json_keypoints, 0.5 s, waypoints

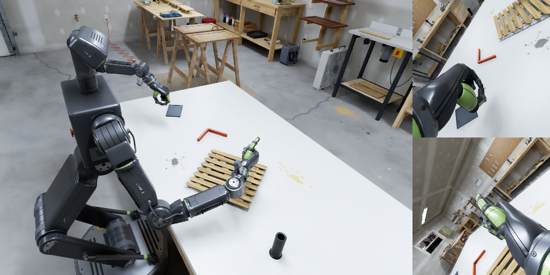R 557 -273 238, 25 96 11, 95 -26 15, 0, tips 66 94 79, 22 35 64, 5 32 58, -12 29 53, -27 35 67. L 402 291 172, 0 0 -100, -82 58 0, 0, tips 18 -40 106, 19 -53 108, 6 -44 69, -10 -41 62, -22 -40 55. Base. Camera -53 -999 942, 41 70 -59, 88 -48 4
{"right": {"points": [527.5, -388.8, 224.1, 547.6, -270.7, 236.0, 566.7, -275.9, 239.0], "thumb": [66.0, 94.5, 79.4], "index": [21.7, 35.1, 64.0], "middle": [5.5, 31.7, 57.9], "ring": [-11.8, 28.8, 52.9], "little": [-26.9, 35.2, 67.5]}, "left": {"points": [402.4, 290.3, 292.3, 394.1, 296.6, 172.3, 410.5, 285.1, 172.2], "thumb": [17.5, -39.6, 105.9], "index": [19.0, -52.7, 108.1], "middle": [6.5, -43.9, 68.8], "ring": [-9.9, -41.0, 61.5], "little": [-21.5, -40.4, 55.4]}, "base": [0.0, 0.0, 0.000]}

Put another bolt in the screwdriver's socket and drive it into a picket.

{"right": {"points": [528.3, -391.0, 220.6, 546.5, -272.5, 232.0, 565.9, -277.5, 235.0], "thumb": [64.7, 95.2, 79.4], "index": [22.1, 37.7, 61.5], "middle": [5.4, 35.7, 56.1], "ring": [-11.7, 31.3, 50.5], "little": [-27.5, 36.7, 65.7]}, "left": {"points": [402.9, 289.8, 293.2, 394.6, 296.1, 173.3, 411.0, 284.6, 173.2], "thumb": [17.9, -40.5, 105.5], "index": [19.1, -51.7, 107.2], "middle": [6.4, -43.9, 68.3], "ring": [-9.9, -41.1, 61.6], "little": [-21.3, -40.4, 55.4]}, "base": [0.2, -0.8, 0.001]}
